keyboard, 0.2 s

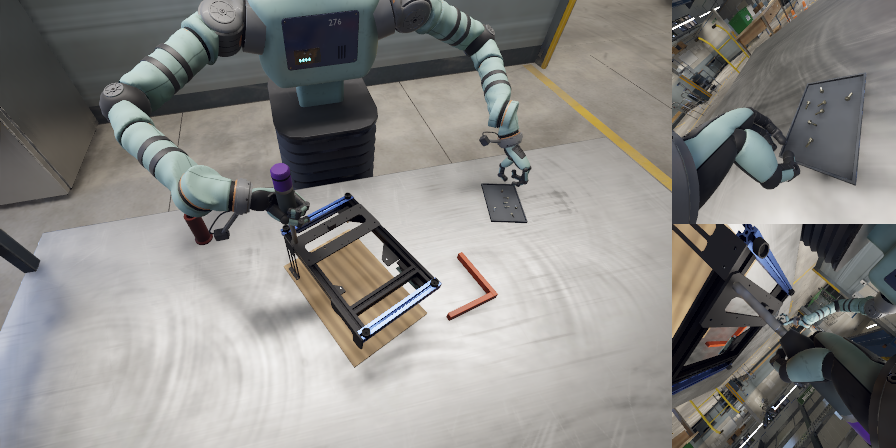R -66 491 414, 81 22 -54, 50 20 84, 0, tips 31 55 86, 16 28 62, 5 27 62. L 486 725 740, -10 99 -11, -73 0 69, 5, tips 15 -27 90, 15 -52 92, 6 -37 62. Base. Camera 744, -3 77 64, 100 4 0

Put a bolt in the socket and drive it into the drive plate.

-
